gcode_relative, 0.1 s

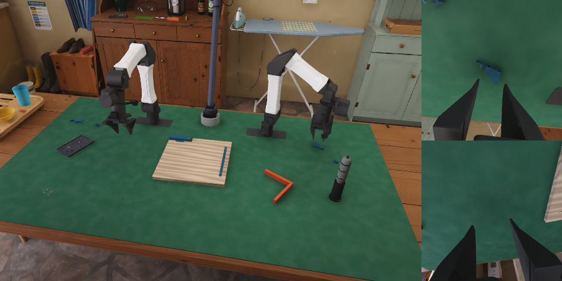R 344 -327 121, 26 0 -97, 0 100 1, 60. L 134 544 49, -23 6 -97, -17 -99 -2, 42. Camera 1441 267 916, -80 -15 -58, -18 98 0

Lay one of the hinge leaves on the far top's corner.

T2 G91 G1 X-0.5 Y-0.1 Z-5.2 A-0.1 B0.0 C-0.3 S41.9
